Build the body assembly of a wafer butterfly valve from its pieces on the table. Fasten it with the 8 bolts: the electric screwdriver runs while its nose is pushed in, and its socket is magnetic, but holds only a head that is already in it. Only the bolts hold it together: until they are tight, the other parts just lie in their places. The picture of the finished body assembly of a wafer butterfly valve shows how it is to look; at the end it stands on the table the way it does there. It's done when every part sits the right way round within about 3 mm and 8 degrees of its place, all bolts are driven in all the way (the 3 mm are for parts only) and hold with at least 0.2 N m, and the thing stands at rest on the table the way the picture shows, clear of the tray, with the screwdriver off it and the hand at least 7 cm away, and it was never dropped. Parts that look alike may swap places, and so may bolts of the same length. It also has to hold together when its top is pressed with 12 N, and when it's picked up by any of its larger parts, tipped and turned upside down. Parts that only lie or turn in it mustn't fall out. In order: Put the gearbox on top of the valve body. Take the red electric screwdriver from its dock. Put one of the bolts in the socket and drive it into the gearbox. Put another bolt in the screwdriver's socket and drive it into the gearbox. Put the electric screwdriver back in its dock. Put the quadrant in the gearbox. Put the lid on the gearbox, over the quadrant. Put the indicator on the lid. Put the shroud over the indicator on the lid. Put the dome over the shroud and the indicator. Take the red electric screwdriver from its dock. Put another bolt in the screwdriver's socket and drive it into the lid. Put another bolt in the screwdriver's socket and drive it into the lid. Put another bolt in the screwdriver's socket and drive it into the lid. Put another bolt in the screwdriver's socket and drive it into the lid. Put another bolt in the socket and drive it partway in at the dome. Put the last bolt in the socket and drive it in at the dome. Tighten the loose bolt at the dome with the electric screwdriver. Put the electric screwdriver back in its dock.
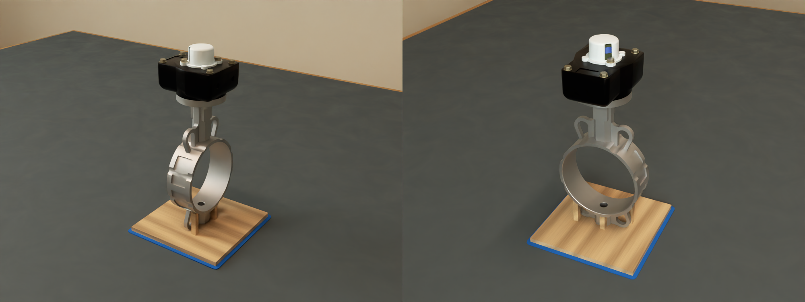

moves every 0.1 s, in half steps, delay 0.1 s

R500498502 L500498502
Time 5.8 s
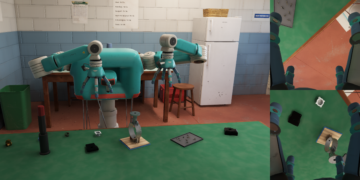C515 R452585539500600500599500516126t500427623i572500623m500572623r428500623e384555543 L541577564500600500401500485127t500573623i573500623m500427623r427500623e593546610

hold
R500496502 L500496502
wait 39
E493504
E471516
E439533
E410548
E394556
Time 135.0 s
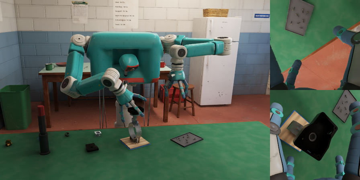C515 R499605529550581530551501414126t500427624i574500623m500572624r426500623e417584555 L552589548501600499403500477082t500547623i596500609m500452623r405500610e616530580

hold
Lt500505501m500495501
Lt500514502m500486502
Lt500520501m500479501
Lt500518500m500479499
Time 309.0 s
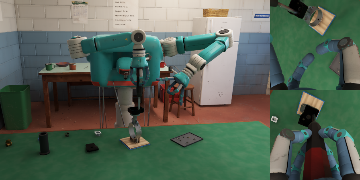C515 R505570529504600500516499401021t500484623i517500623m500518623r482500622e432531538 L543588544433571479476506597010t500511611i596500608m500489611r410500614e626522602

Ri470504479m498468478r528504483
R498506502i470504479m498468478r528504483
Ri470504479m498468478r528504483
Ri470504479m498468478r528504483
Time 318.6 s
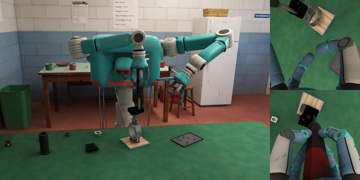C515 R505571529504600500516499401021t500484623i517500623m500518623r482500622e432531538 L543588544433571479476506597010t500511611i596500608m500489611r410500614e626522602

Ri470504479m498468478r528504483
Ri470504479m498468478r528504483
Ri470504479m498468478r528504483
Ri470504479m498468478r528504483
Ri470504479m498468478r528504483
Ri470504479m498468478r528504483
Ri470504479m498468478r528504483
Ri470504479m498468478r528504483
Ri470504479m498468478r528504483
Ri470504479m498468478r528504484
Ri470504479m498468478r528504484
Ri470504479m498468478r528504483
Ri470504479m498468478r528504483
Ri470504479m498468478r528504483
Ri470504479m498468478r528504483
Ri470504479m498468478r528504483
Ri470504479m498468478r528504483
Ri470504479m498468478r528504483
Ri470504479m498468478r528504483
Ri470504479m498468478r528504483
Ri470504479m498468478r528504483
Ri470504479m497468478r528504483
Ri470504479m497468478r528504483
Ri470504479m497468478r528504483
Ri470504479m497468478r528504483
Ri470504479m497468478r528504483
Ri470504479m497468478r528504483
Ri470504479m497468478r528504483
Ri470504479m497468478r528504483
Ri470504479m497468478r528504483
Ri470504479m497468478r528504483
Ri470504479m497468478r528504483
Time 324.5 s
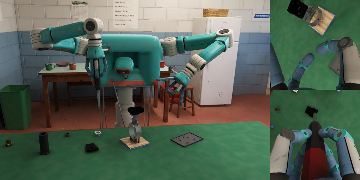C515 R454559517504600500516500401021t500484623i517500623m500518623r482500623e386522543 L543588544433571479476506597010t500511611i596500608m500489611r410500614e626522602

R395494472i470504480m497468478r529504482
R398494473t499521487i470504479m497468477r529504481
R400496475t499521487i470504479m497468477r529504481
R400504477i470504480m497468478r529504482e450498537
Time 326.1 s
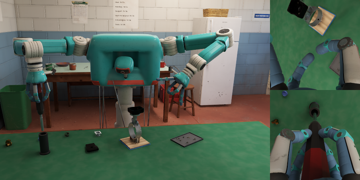C515 R395583501503600500516500401021t500484623i517500623m500518623r482500623e356533563 L543588544433571479476506597010t500511611i596500608m500489611r410500614e626521602

Rt499521487i471504479m497468477r529504481
Rt499521487i471504479m497468477r529504481
Rt499521488i471504480m497468478r529504481
Rt499521488i471504480m497468478r529504481
Rt499521487i471504480m497468478r529504481
Rt499521487i471504480m497468478r529504481
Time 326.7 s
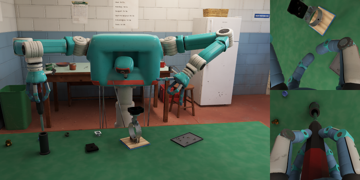C515 R395583501503600500516500401021t500484623i517500623m500518623r482500623e356533563 L543588544433571479476506597010t500511611i596500608m500489611r410500614e626521602

Rt499521487i471504480m497468478r529504481
Rt499521487i471504480m497468478r529504481
Rt499521488i471504480m497468478r529504481
Rt499521488i471504480m497468478r530504481
Rt499521488i471504480m497468478r530504481
Rt499521487i471504480m497468478r530504480
Rt499521487i471504480m497468478r530504480
Rt499521487i471504480m497468478r530504480
Rt499521487i471504480m497468478r530504480
Rt499521487i471504480m497468478r530504480
Rt499521487i471504480m497468478r530504480
Rt499521487i471504480m497468478r530504480
Rt499521487i471504480m497468478r530504480
Rt499521487i471504480m497468478r530504480
Rt499521487i471504480m497468478r530504480
Rt499521487i471504480m497468478r530504480
Rt499521487i471504480m497468478r530504480
Rt499521487i471504480m497468478r530504480
Rt499521487i471504480m497468478r530504480
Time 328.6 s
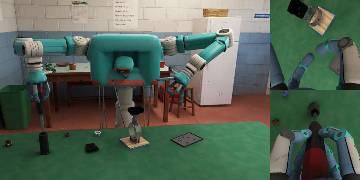C515 R395583501503600500516500401021t500484623i517500623m500518623r482500623e356533563 L543588544433571479476506597010t500511611i596500608m500489611r410500614e626521602

Rt499521487i471504480m497468478r530504480
Rt499521487i471504480m497468478r530504480
Rt499521487i471504480m497468478r530504480
Rt499521488i471504481m497468479r530504480
Rt499521488i471504481m497468479r530504480
Rt499521487i471504481m497468478r530504480
Rt499521488i471504481m497468478r530504480
Rt499521488i471504481m497468478r530504480
Rt499521488i471504481m497468478r530504480
Rt499521488i471504481m497468478r530504480
R500496502t499521487i471504481m497468478r530504480
R501506504t499521487i471504481m497468478r530504480
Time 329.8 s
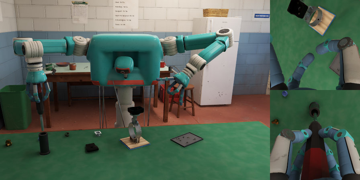C515 R395583501503600500516500401021t500484623i517500623m500518623r482500623e356533563 L543588544433571479476506597010t500511611i596500608m500489611r410500614e626521602

R501518504t499521487i471504481m497468478r530504480
R501528504t499521487i471504481m497468478r530504480
R499536504t499521487i471504481m497468478r530504480
R500548502t499521487i471504481m497468478r530504480
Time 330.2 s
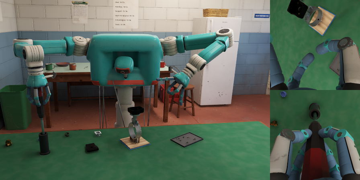C515 R395589502503600500516500401021t500484623i517500623m500518623r482500623e355534563 L543588544433571479476506597010t500511611i596500608m500489611r410500614e626521602

R502558502t499521487i471504481m497468478r530504480
R502562500t499521488i471504481m497468479r530504480
R502556500t499521487i471504481m497468478r530504479
R500542500t499521487i471504481m497468478r530504479
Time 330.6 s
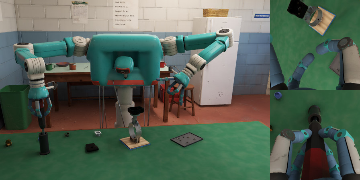C515 R396602501503600501516500401021t500484623i517500623m500518623r482500623e356540563 L543588544433571479476506597010t500511611i596500608m500489611r410500614e626521602

R501526504t499521487i471504481m497468478r530504479
R501516504t499521487i471504481m497468478r530504480
R501512504t499521487i471504481m497468478r530504480
R501506504t499521487i471504481m497468478r530504480
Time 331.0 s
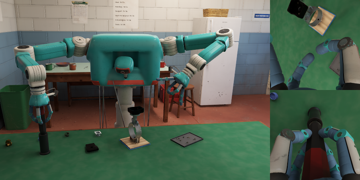C515 R396609502503600501516500401021t500484623i517500623m500518623r483500623e356544563 L543588544433571479476506597010t500511611i596500608m500489611r410500614e626521602

Rt499521487i471504481m497468478r530504480
Rt499521488i471504481m497468479r529504481
R500496502t499521488i471504481m496468479r529504481
Rt499521488i471504481m496468479r530504481
Rt499521487i471504481m497468478r530504480
Rt499521487i471504481m497468478r530504480
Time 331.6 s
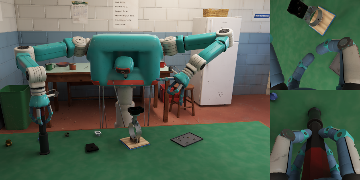C515 R396610502503600500516500401021t500484623i517500623m500518623r483500623e356545563 L543588544433571479476506597010t500511611i596500608m500489611r410500614e626521602

Rt499521487i471504481m497468478r530504480
Ri471504481m497468479r530504481
Rt499521488i471504481m497468479r529504481
Rt499521488i471504481m497468479r530504481
Rt499521487i471504481m497468479r530504480
Rt499521487i471504481m497468479r530504480
Rt499521487i471504481m497468478r530504480
Ri471504481m497468479r529504481
Ri471504481m497468479r529504481
Rt499521487i471504481m497468479r530504480
Rt499521487i471504481m497468479r530504480
Rt499521487i471504481m497468479r530504480
Rt499521487i471504481m497468479r530504480
Rt499521487i471504481m497468479r530504480
